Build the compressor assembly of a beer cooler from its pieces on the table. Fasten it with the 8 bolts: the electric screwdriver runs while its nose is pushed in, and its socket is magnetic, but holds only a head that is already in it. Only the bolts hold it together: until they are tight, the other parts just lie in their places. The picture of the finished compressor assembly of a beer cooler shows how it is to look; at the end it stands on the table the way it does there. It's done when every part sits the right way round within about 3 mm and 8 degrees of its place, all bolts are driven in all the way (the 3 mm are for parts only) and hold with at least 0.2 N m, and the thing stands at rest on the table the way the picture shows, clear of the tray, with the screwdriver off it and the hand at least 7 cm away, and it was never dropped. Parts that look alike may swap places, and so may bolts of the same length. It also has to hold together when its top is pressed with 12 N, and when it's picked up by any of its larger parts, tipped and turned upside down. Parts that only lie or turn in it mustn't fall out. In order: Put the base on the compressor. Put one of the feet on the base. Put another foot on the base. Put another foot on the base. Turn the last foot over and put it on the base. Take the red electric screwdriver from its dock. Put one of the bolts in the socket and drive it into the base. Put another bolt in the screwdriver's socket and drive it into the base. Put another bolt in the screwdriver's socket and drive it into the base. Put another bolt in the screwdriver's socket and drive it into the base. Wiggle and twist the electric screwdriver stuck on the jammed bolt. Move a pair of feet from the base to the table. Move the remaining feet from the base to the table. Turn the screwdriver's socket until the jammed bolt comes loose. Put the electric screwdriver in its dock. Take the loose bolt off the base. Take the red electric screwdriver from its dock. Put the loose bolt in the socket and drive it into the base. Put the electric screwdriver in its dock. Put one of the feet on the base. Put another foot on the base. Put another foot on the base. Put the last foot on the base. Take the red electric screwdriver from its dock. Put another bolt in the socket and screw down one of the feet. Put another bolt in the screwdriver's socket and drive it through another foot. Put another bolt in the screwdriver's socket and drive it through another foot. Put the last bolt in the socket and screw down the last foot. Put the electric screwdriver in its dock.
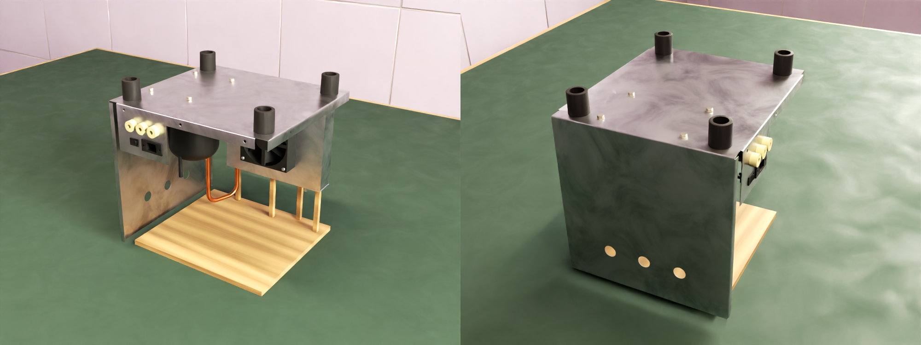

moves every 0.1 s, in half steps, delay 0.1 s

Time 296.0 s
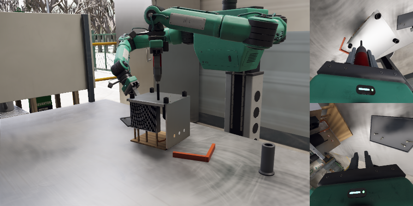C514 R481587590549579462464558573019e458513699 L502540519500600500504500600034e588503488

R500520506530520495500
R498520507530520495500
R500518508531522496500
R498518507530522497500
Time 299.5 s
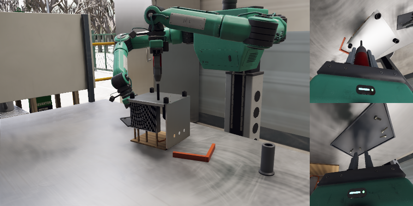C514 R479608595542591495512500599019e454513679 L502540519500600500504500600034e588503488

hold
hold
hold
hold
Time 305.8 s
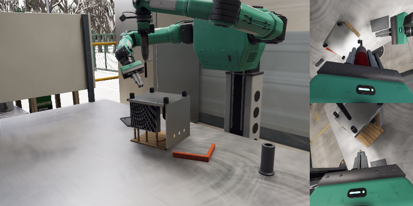C514 R483561582543567439411523462001e461508707 L489522564500600500504500600034e563483509

R509476489478472512500 L495492539
R511480488478474512500 L495494534501500501500
R513486488480476510500 L497496530
R512490487482478510500 L497496527
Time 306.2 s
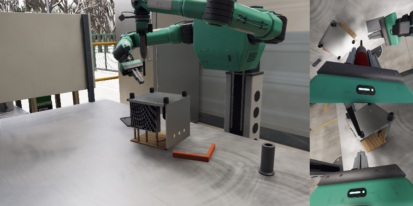C514 R485557580550561438419508442001e461511706 L487522571500600500504500600034e559482514

R512494487485482508500 L497496524
R508496491491488505500 L498498518
R506496495496494504500 L498498515
L499498511
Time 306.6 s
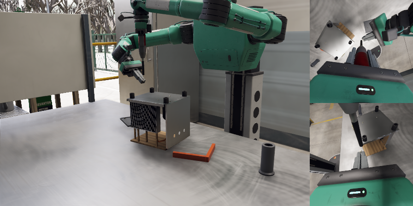C514 R486557578554558439425500434001e460513703 L486522576500600500504500600034e557482517

hold
L504498502
R503498500500498500500 L504498502
hold
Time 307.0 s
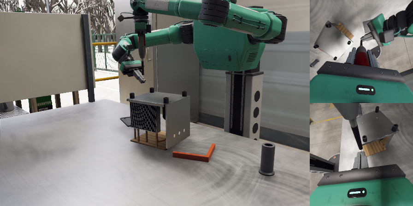C514 R486557578554558439425500433001e460513703 L486522577500600500504500600034e556483518

R503498500500500500500 L503496500
L503496500
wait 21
L506498500
L507504502
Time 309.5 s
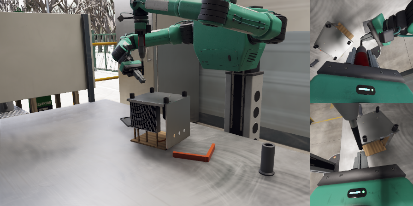C514 R486557578554558439425500434001e460513703 L486522577500600500504500600034e556483518

L510510502
L508512500
L504510499500496500500
L501504499500480500500e498498504
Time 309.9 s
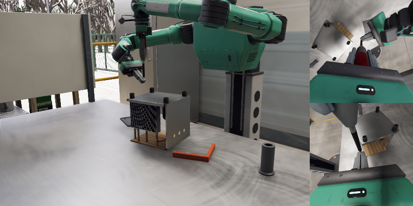C514 R486557578554558439425500434001e460513703 L486525577500600500503500600034e556484517

Re497496497 L501500499500466500500
L504498499500462500500
L507498499500462500500
L507500502500462500500
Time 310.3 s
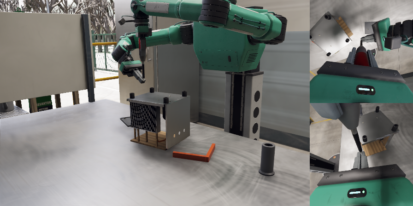C514 R486557578554558439425500434001e460512703 L486526577500600500477500597034e557483517

L505500503500462500500
L503498506500462500500
L500496503501462499500e495494507
L499496501501462499500
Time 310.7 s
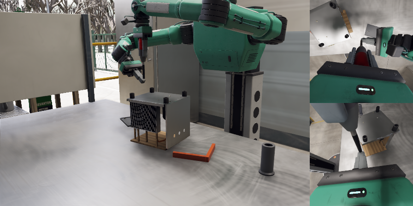C514 R486557578554558439425500433000e460512703 L486526577500600499450501587034e557482517

L500496497501462501500
L504496496501462501500
L504496496501462501500
L507496499500462500500
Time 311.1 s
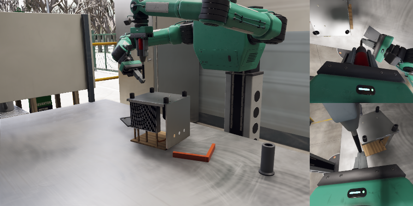C514 R486557578554558439425500434000e460512703 L486526577501600500427500569034e557482517

L504496502499462501500
L503496503499462501500e500490503
L503496503500462500500
L504496502501462501500
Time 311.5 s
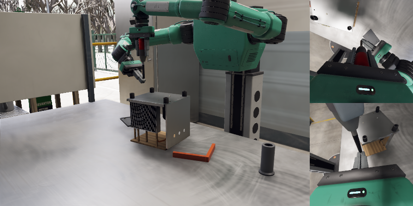C514 R486557578554558439425500434001e460511703 L486526577500600499411501545034e557480517

L504496499501462501500
L503496500501462501500
L503496500500462500500
L504496502500462500500
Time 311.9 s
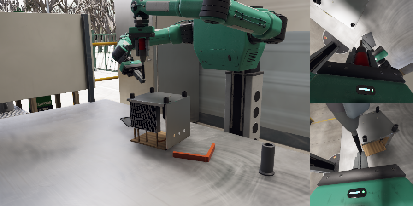C514 R486557578554558439425500434001e460512703 L486526577500600499402501517034e557480517

L504496502501462501500e501492501
L504496502501462501500
L503496500503470500500
L503496500503490500500
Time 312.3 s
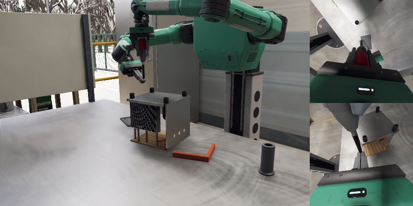C514 R486557578554558439425500434001e460512703 L486526577501600500400500491034e557478518

L504496502501510501500
L504496502501526501500
L504496502500530500500
L503494500500518500500
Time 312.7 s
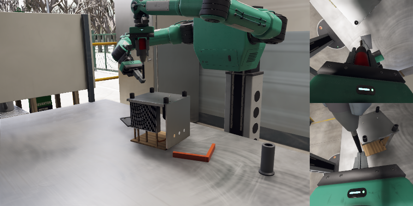C514 R486557578554558439425500434001e460512703 L486526577500600499400500505034e557479517

hold
L503494500503502500500
hold
hold
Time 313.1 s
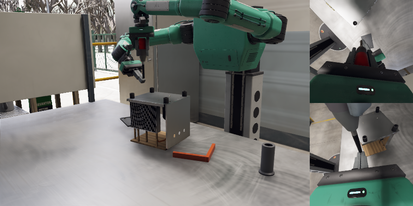C514 R486556578554558439425500434001e460512703 L486526577500600500400500508034e557479517

hold
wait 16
L504498502
L504500502
hold
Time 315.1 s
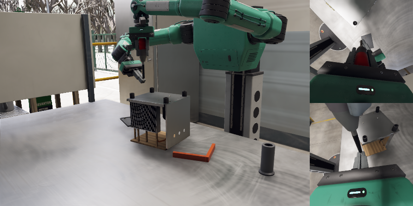C514 R486557578554558439425500434001e460512703 L486526577500600499400500508034e557479517

R504498499500500500514
R504496499500500500512
hold
R503498500
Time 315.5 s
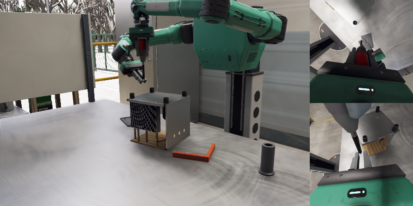C514 R486557578554558439425500433013e460512703 L486526577500600500400500508034e557479517

R501498501 L504494499
R500494503 L504492496
R495490507 L509488492
R492486512 L520486480
R491484514 L532488466
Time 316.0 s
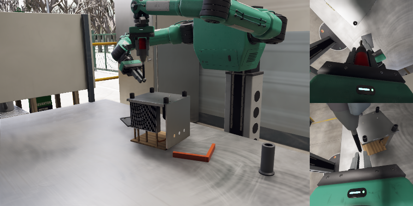C514 R484555579554558439425500434013e460511705 L488525575500600500400500508034e559479515

R494486511 L545490446e541494453
R497490508 L558494430
R498494504 L567500419
L568506415
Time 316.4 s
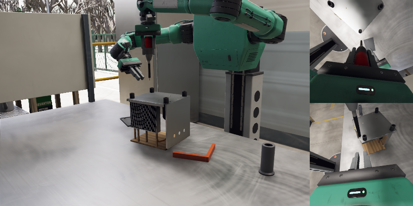C514 R483553581554558439425500433013e461510707 L497524563500600500400500508034e571479502

L567508416
L565508417e577510445
L565508417
L564508419
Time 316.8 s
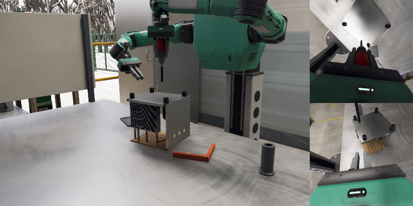C514 R483553581554558439425500434013e461511707 L511527545500600500400500508034e588482489

L562510423
L555510435
L542516451
L529520469
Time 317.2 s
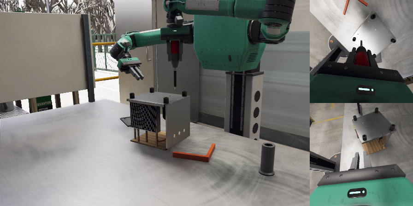C514 R483553581554558439425500434013e461510707 L523530530500600501400500508034e603486482

L515522484e517508492
L506516495
L504508499
L504502499
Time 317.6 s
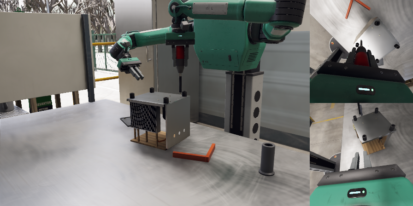C514 R483553581554558439425500433013e461510707 L525534527500600500400500508034e606487481

L503500500
L503498500
hold
hold
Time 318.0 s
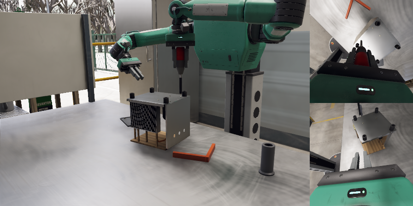C514 R483553581554558439425500434013e461510707 L525535526500600500400500508034e606487481

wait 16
L503498500
hold
L503500503
L504500502
L504502502
L503502500
